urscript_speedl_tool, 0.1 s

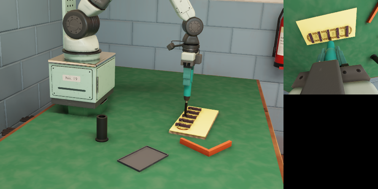R 203 378 1377, 0 100 -1, -36 -1 -93, 34. Camera 552, 1 31 95, 100 -4 0

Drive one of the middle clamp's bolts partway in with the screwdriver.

speedl(in_tool([0.002, 0.000, -0.011, 0.00, 0.00, 0.00]), a=5)
rq_move(254)
